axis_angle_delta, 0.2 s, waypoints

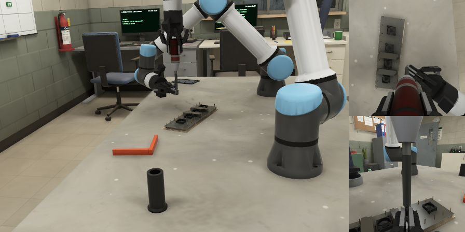R 498 -55 106, -70 71 -10, 71 71 0, 2. L 482 -39 289, 0 -1 -100, 98 -18 0, 36. Camera 209 1367 463, 19 -93 -31, -98 -18 -5

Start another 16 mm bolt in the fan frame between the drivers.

right position: 0.0 0.0 0.1; rotation: 0.51 0.84 -0.18 0.1; gripper: 0.1
left position: 0.0 0.0 -0.5; rotation: -0.86 0.51 -0.02 0.1; gripper: 2.7
